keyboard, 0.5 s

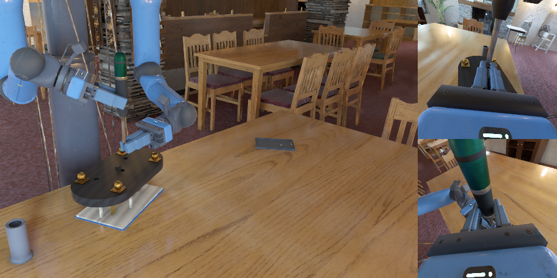R -208 277 904, 90 41 16, 18 0 -98, 30. L -201 404 912, -63 15 -76, -77 -1 63, 10. Base. Camera 573, 1 38 92, 100 -3 0

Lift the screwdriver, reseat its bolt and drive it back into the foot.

R> x30
